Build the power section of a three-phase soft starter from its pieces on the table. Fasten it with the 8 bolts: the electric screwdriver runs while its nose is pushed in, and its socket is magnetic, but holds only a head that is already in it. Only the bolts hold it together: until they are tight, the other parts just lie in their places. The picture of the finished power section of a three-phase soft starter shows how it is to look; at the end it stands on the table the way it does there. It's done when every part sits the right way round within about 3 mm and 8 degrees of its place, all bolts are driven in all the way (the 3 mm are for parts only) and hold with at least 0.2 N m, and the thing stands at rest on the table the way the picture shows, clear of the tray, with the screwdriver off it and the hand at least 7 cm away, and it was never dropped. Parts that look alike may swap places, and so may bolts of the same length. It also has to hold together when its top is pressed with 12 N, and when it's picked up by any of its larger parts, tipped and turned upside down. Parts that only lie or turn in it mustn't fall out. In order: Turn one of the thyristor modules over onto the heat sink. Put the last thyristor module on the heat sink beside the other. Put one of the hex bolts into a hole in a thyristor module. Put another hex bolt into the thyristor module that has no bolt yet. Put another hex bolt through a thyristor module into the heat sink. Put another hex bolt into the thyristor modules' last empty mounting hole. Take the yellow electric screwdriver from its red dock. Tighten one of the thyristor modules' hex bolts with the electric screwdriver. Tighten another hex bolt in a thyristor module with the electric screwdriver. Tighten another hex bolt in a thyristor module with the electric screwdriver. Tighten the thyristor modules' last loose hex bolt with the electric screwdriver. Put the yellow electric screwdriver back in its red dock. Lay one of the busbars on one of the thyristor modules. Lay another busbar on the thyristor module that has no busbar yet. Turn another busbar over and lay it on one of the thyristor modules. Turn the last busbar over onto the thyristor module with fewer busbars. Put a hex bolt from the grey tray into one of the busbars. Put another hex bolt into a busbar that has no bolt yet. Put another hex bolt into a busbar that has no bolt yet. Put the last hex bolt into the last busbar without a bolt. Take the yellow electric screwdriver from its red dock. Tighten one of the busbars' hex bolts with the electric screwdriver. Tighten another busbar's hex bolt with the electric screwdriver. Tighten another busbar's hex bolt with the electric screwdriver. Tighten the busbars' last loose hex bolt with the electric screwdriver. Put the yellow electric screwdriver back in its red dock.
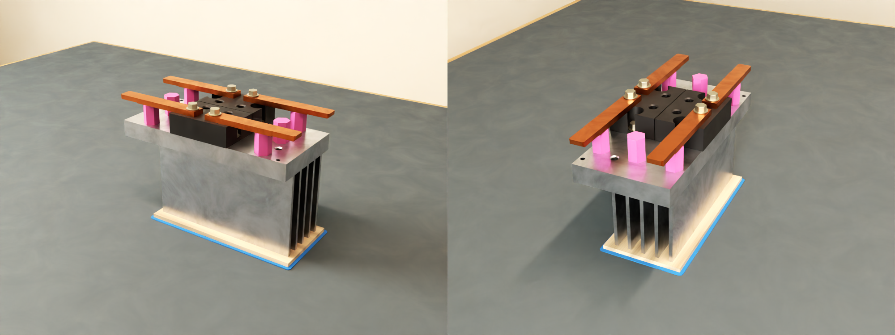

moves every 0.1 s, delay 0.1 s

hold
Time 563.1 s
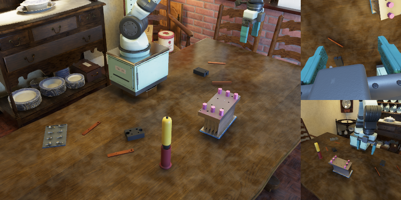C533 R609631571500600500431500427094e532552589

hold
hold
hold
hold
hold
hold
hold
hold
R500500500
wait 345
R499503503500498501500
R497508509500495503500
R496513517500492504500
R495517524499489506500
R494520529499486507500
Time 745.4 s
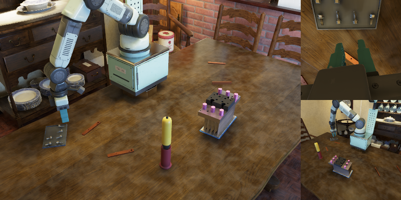C533 R404702515500600502467498594026e441572539

R495531504
R499520501499501500500
R500509500
hold
hold
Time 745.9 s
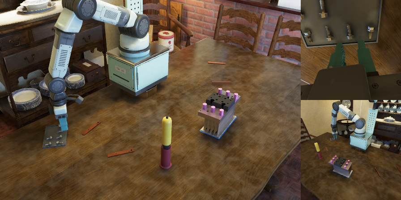C533 R401713516500600500472500596026e431582538

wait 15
R500501501500500500494
R500505501
R500509501
R499512500500500500504
R500511500
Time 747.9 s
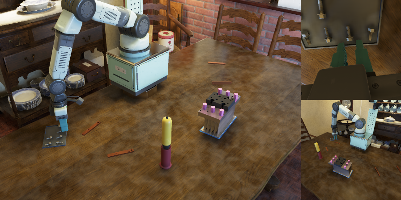C533 R401716517500600500472500596020e431583537

R500506500
hold
hold
R500500500500500500480
hold
hold
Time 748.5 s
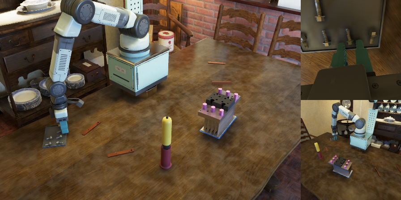C533 R401718517500600500472500596020e430585537

hold
hold
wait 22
R500496500
R500487500
R502476497
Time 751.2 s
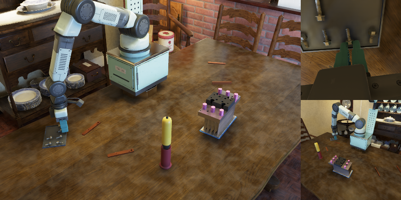C533 R401717517500600500472500596010e430585537

R507465492498499499500
R514461486497499497500
R521460480495499495500
R528462476495499494500
R533464473494498493500
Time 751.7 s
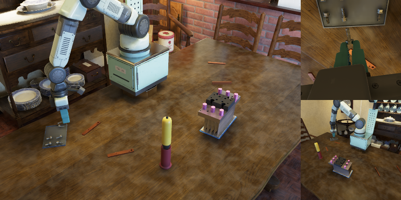C533 R408698510505600494471507595010e436572542

R536468472494498493500
R539470472494498492500
R541472473495498491500
R543474476495497491500
R545476477495497490500
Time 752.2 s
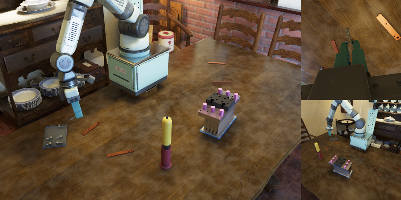C533 R428682496519597485469520593010e444562547

R548477479496498489500
R548479480497498489500
R551480481498497489500e505495503
R552481483498497488500
R553483486499497487500
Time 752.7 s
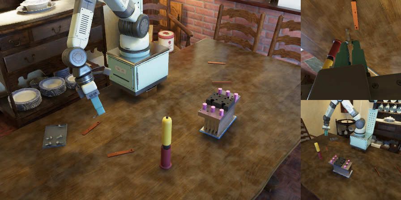C533 R454670485538591481470531590010e449557549

R552485489500497488500
R554486492501496488500
R554487494502496487500
R554488496503496487500
R553489499503496488500
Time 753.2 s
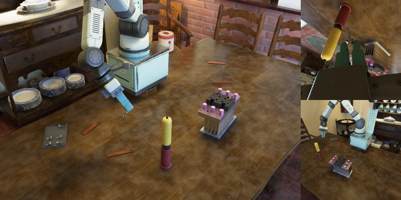C533 R481663481558580486472536589010e452558547

R554489502504495488500
R555489504505495488500
R553490506506495488500
R554491509507495488500
R554491512508494488500
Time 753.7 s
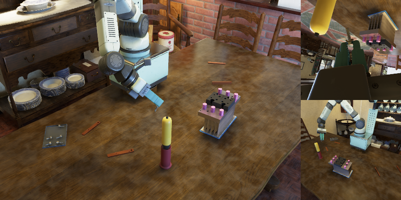C533 R510657483574567498472534590010e457560542

R553493514508494489500
R552494516509494490500
R551496519510494490500
R551498522510493491500
R550501524511493491500
